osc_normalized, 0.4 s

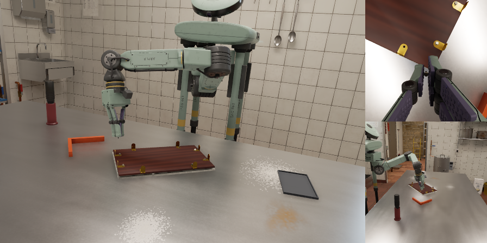R 722 -160 81, 19 22 -96, 90 -43 8, 5. Base. Camera 1493 331 403, -91 -30 -29, -34 94 8

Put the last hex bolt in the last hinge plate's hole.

[-0.086, 0.231, -0.090, -0.289, 0.236, 0.119, 1.00, 0.000, 0.000, 0.000]
